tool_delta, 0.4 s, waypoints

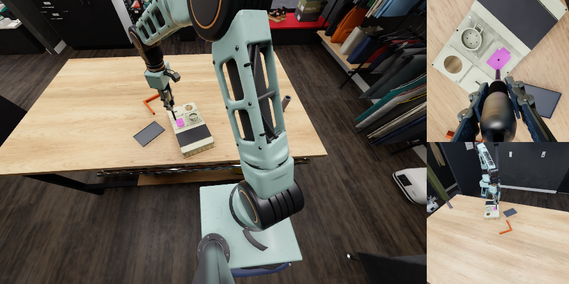R -207 493 496, 0 100 0, -18 0 -98, 30. Base. Camera 1427, 0 87 50, 100 0 0

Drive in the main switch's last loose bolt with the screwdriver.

R500500505500501500489 B500500500
